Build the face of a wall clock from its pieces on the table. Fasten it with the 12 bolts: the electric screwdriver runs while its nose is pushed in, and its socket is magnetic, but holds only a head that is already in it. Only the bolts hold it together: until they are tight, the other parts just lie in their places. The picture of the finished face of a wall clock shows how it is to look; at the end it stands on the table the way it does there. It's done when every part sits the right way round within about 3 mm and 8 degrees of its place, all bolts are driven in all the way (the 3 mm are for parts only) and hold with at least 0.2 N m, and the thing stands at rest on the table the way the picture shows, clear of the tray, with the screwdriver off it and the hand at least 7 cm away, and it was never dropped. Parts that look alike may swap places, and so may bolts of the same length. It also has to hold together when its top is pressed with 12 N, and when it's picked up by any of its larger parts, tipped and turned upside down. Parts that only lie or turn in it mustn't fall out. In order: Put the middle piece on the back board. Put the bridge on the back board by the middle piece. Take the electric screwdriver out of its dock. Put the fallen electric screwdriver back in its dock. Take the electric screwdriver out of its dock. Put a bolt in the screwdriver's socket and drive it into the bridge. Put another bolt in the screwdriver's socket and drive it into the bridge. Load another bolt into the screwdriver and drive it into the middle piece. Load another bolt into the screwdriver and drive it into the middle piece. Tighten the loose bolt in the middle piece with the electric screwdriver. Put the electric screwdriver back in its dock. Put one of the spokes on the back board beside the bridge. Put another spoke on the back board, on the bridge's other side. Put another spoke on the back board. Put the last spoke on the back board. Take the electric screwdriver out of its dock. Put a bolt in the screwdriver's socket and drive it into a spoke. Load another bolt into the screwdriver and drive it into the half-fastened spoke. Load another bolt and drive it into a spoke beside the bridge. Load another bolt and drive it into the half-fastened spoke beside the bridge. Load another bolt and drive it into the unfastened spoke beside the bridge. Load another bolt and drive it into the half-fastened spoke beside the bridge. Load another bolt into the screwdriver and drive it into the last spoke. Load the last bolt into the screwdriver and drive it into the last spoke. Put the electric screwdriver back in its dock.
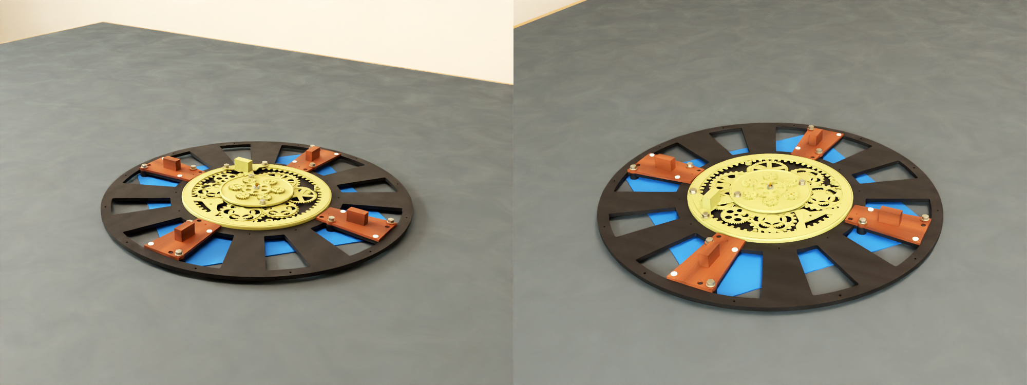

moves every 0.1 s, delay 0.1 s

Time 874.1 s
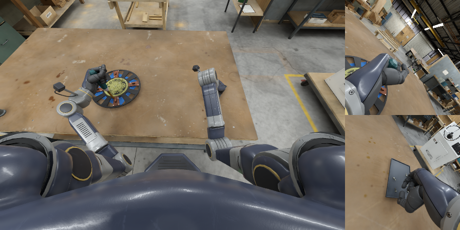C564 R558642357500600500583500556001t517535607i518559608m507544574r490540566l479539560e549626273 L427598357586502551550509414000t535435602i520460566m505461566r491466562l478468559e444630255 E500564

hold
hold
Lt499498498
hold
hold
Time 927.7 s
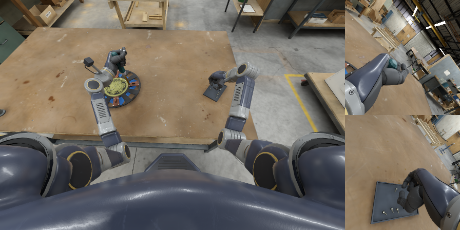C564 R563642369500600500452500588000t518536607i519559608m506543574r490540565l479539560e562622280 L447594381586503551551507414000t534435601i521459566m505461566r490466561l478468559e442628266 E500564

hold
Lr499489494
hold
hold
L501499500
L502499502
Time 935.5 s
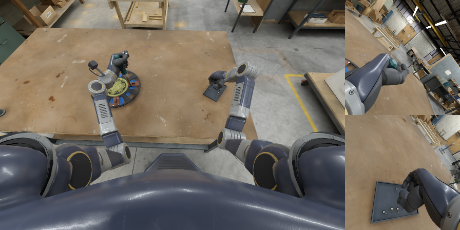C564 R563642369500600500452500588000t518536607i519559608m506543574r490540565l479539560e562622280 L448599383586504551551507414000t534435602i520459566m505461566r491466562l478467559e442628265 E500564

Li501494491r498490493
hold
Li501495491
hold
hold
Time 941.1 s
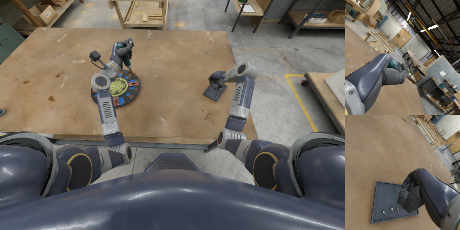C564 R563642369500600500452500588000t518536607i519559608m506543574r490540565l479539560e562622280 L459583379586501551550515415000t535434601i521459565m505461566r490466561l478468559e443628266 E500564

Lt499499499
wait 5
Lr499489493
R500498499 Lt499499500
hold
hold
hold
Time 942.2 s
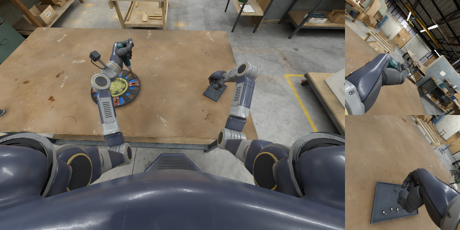C564 R563642369500600500452500588000t518536607i519559608m506543574r490540565l479539560e562622280 L459583379586501551550515415000t534434601i520459566m505461566r491466561l478468559e443628266 E500564

hold
Ll500492492
hold
hold
Lt499498499
hold
Lr499490493
Li500495491
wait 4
Lt499498498
hold
hold
Lt500499499
hold
Li501495490
hold
hold
Ll500492491
Lr498489493
hold
hold
Lt499499500
Lm500494490
hold
hold
R499500498
R498501496
R495504494
R493506492 Lr499489493
R493507492
R494508493
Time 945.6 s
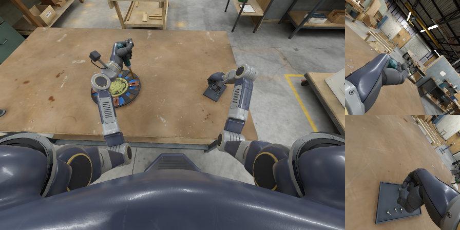C564 R561644367500600500452500588000t518536607i519559608m506543574r490540565l479539560e561623277 L459583379586501551550515415000t534435602i520459566m506461566r490466561l478468559e443628266 E500564

R496507495 Lt500498499
R499506498
R500504499
R500502499 L500498499t499499498
hold
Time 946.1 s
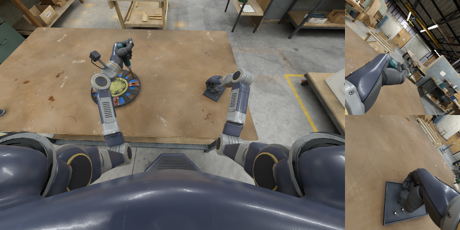C564 R560647365500600500452500588000t518536607i519559608m506543574r490540565l479539560e560625274 L459583379586501551550515415000t535435602i520459566m506461566r491466561l478468559e444628266 E500564

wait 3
Ll500492492
R501500500 Lt499499500
R502500500
R503500501
R505500502
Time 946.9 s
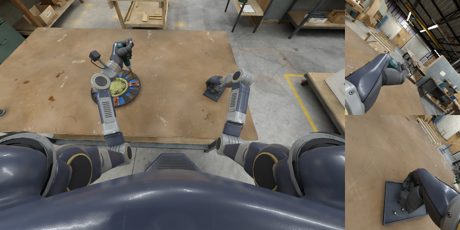C564 R560648366500600500452500588000t518536607i519558608m506543574r490540565l479539560e560625274 L459583379586501551550515415000t534435602i520459566m506461566r491466562l478468559e443628266 E500564

R507500503 Lr499489494
R508500503t500501500i500499500
R507500502t500502499l500500499
R507501502t500505498i500497499m500500498r500501498l500500498 Lt500498500
R506500502t501506497i501496498m500500497r500500497l501500497
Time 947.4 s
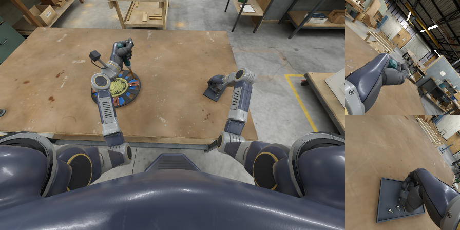C564 R564648367500600500452500588000t518537606i519558608m506543574r490540565l478539559e561624276 L459583379586501551550515415000t534435602i520459566m506461566r491466562l478468559e443628266 E500564

R503499502i501496498m500500497r500500497
R501500500m500500497r500500497l501501497 Lm499494489l501492491
Ri500498499m500500497r500500497
Rt500502499i500497499m500500497r500500497l500500498 Lt499498498r499490493
Rt500503499m500500497r499500497l500500498
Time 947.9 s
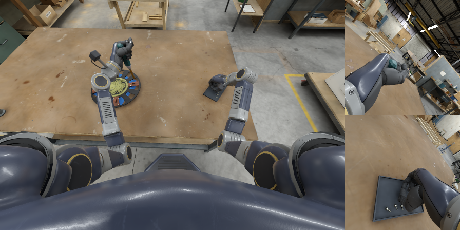C564 R565648368500600500452500588000t518541604i519555606m506543569r491540560l479540555e562623277 L459583379586501551550515415000t535435603i520459566m505461566r491466562l478468559e443628266 E500564

Rm500500497l500500498
R500500499m500500497r500501498l500501498
Ri501497499m500500497l500501498 Lm500494489
R500500499m500501498
R500501499t500504499r499501499l500501499
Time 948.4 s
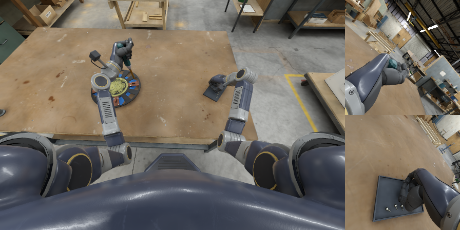C564 R565648368500600500452500588000t518541605i519554607m506543564r490541557l478541552e562623277 L459583379586501551550515415000t534434602i520459566m505461566r491466562l478468559e443628266 E500564

Rm500501499l500501499
Rt500504498m500501499r500501499 Lt499499498l500492492
R500500499i500496498r500502499
hold
hold
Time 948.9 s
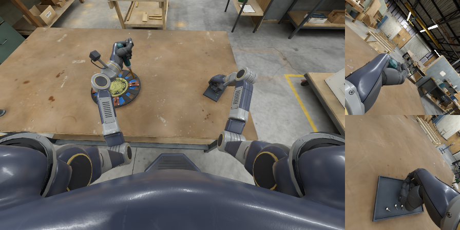C564 R565648368500600500452500588000t518541605i519554607m506545563r490543556l478542551e562623277 L459583380586501551550515415000t534434601i520459566m505461566r491466562l478468559e444628266 E500564

Lt499499500r498489493
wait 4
Lt500499500
hold
R500499499t501507496i501494497m500500501r500500501l500500501
R500498499t501511493i502489494
R500495499t502513491i503488492
R500489499t502514491i503487492l501500500 Lm500494489r499489493
R500486499r500500499 Lt499498499
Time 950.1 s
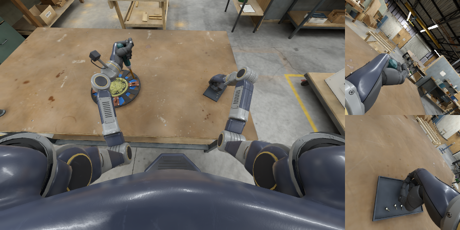C564 R565647368500600500452500588000t518541605i519554607m506545563r490543557l478542552e562623277 L459583379586501551550515415000t535435602i520459566m505461566r490466562l478468559e443628266 E500564

R500487500500500500500i503487492m500500499
R500490500l500500499
hold
R500498499
Lt499498498
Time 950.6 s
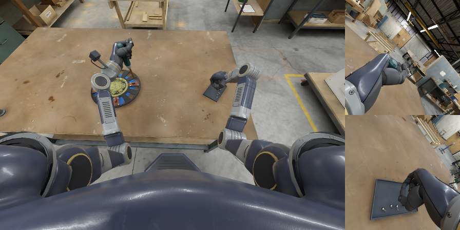C564 R565642368500600500452500588000t518541605i519554607m506545562r490543556l478542551e563622279 L459583379586501551550515415000t534434602i520459566m505461566r491466562l478468559e443628266 E500564

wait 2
R497494498501500498500 L505498497499502500500
R493487496503499496500 L513495495499504500500
R486478492507498491500 L525491491499508501500t500499499
R481472488510497486500 L536489487499512501500
R478475484513497482500 L543487484499514501500
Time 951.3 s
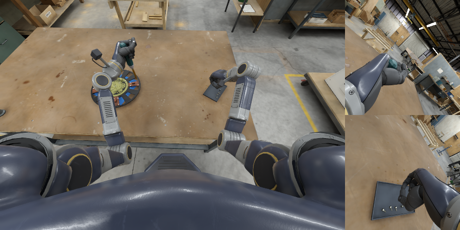C564 R562637367507600505451499587000t518541605i519554607m506545562r490543556l478542551e561623277 L465581377589501545545514412000t534434601i520459566m505461566r491466562l478468559e444628266 E500564

R478483481515496479500 L546487484498514501500
R479489479516495478500 L547487484498515501500
R479491478516495478500 L547486484498515500500e498495514
R477493477516496478500 L546486485498515500500t499499500
R476495476516496478500 L545487485499515501500
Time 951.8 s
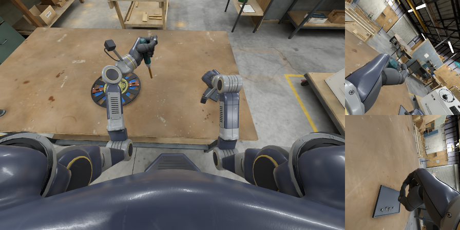C564 R552627358542584533443496582000t518541606i519554607m506545562r490543556l478542551e556629260 L491575368598502519519511402000t535434601i520459566m505461566r491466562l478468559e444626271 E500564

R475496475516496478500 L546487484499515501500
R474497475516496477500 L547487484498515501500
R473499477516496477500 L547487484498515501500
R472500480516496478500 L546488484499515501500
R472499491513496482500 L544490484499513501500
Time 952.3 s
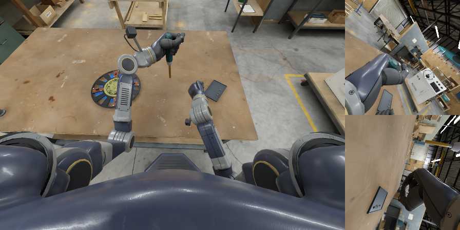C564 R537624346568543560435498576000t518542605i519554607m506545562r490543556l478542551e556629233 L519567358599503488488508401000t534435602i520459566m505461566r491466562l478468559e448621284 E500564

R473498504510497487500 L543494484498512501500
R477498515506499492500 L534505485499508500500
R482500521503500496500 L522514487500503500500
R487499519 L512515490
R491499512 L506510493
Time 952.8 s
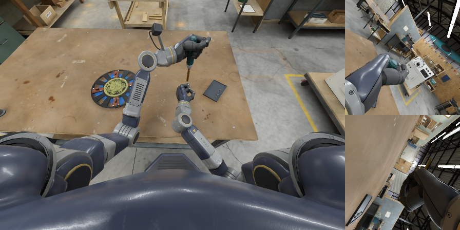C564 R525623350571522566432500573000t518542605i519554607m506545562r490543556l478542551e556630242 L536569351596502473473506404000t534435602i520459566m505461566r491466562l478468559e451620285 E500564

R496499505 L503505495
Lt499498499
hold
R500499499
hold
L499499499501500501500t499499498
hold
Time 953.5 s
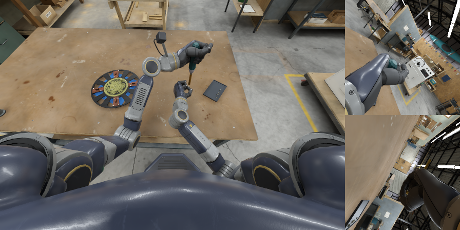C564 R523623354571522567432500573000t518542605i519554607m506545562r490543556l478542551e555630247 L538572349596502473473506404000t534435602i520459566m505461566r491466562l478468559e452621283 E500564

Li500495490
hold
hold
Lt500499500
hold
Ll500492491
hold
hold
Li501495490
hold
Lt500498500r499489494
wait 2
R500499501500502499500
R500498503500505500500
R500497505500507500500 Lt499498498
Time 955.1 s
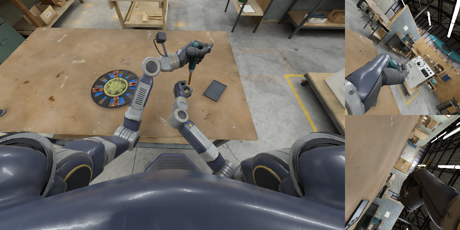C564 R523623354572521566433500574000t518542605i519554607m506545562r490543556l478542551e555630248 L538572349596503473473506404000t535435603i520459566m505461566r491466562l478468559e452621283 E500564

R500497505500508500500
R501497503
R500498501500502500500
R500499499 Lr499489493
hold
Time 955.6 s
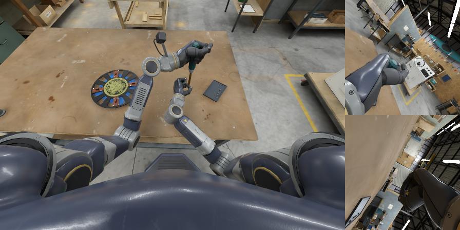C564 R524622356579522558441500580000t518542605i519554607m506545562r490543556l478542551e554630255 L538572349596503473473506404000t535434602i520459566m505461566r491466562l478468559e452621283 E500564

hold
hold
hold
Lt499499498
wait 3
R500498498 Lt499499500
R500497497
Ll501492492
R500498498
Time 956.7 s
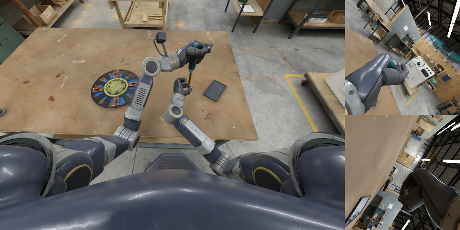C564 R524621356579522558441500580000t518542605i519554607m506545562r490543556l478542551e553630255 L538572349596503473473506404000t534435601i520459565m505461566r491466562l478468559e452621283 E500564

R500497497501499500500
R500498497501497500500 Lr498490493
R500498499500494500500t502514490
R500498499500492500500
R501499499500490500500
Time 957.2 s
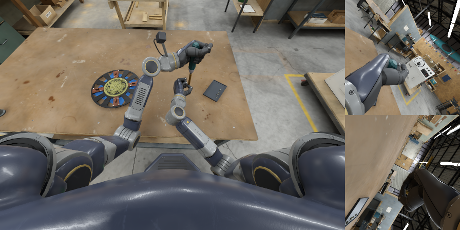C564 R523620355575521563435500576000t518542606i519554607m506545562r490543556l478542551e554630252 L538572349596503473473506404000t534435601i520459565m505461566r490466561l478468559e452621283 E500564

R501500499500495500500
R500500500500506500500
R499500500500514500500 Lt500499500
R498500501500518500500 Ll500492492
R499499500 Lr499489493
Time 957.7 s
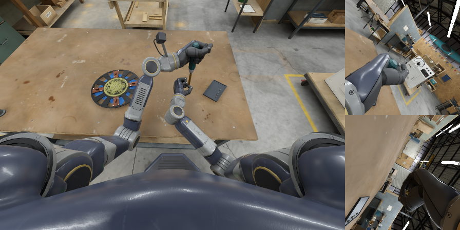C564 R524621355579522558441500581000t518542606i519554607m506545562r490543556l478542551e554630254 L538572349596502473473506404000t534435602i520459565m505461566r490466561l478468559e452621283 E500564

R500499498500498500500
R500499497500493500500
R500499498500495500500 Lt499498499
hold
hold
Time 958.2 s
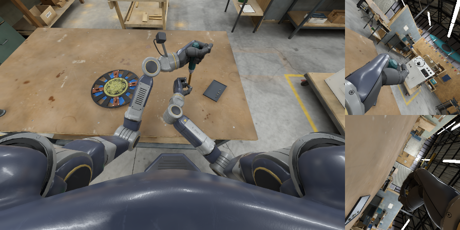C564 R523620355578522558440500580000t518542606i519554607m506545562r490543556l478542551e553630256 L538572349596503473473506404000t534435602i520459566m505461566r491466561l478468559e452621283 E500564

hold
hold
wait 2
R500500499501499500500
hold
R501500498500499500500 Lt500498498
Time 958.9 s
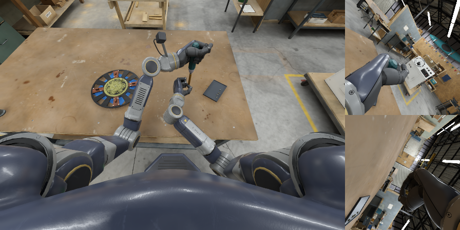C564 R523620355578521559440500580000t518542606i519554607m506545562r490543556l478542551e554630255 L538572349596503473473506404000t534435602i520459566m505461566r491466561l478468559e452621283 E500564

hold
R500500499
hold
Lr499489494
hold
Lt499499499
hold
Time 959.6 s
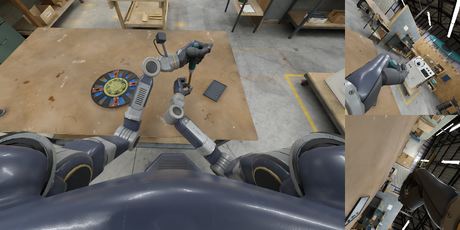C564 R523621355578521559439500579000t518542606i519554607m506545562r490543556l478542551e554630254 L538572349596503473473506404000t534435601i520459566m505461566r491466562l478468559e452621283 E500564

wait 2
R500499499t502513492i502490494
Rt501505497i501495498
Rt500499500i500501500
Rt500498500i499502500 Lr499490493
Rt500497500i499503500 Lt499499500l500492491
Rt500495500i499504500m500500501
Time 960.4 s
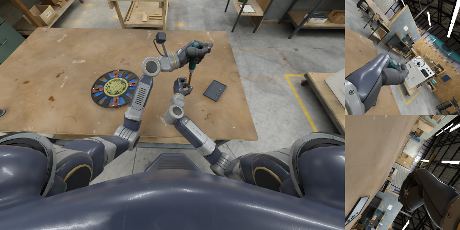C564 R523620355578521559439500579000t518541606i519554607m506545562r490543556l478542551e554630254 L538572349596503473473506404000t534435601i520459566m505461566r491466562l478468559e452621283 E500564

Rt500492500i499507500m500499505r500497503l500499501 Li500495491
Rm500499506r500498506l501498505
Rm500500506r500499505l500498504 Lt499498499
Rm500500506r500500503l501499506
Rt500499501m500500505r500500502
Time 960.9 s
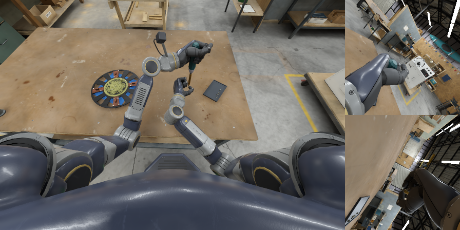C564 R523620355578521559439500579006t518532606i518562608m506544568r490541561l478540555e554630254 L538572349596503473473506404000t534435602i520459566m505461566r491466562l478468559e452621283 E500564

Rm500499503r500500502l501500504
R499499498m500500502r500500502l500500502
R497500497r500500502 Li501495491
R495500495r500500502
R498501486 L499497499t500498499
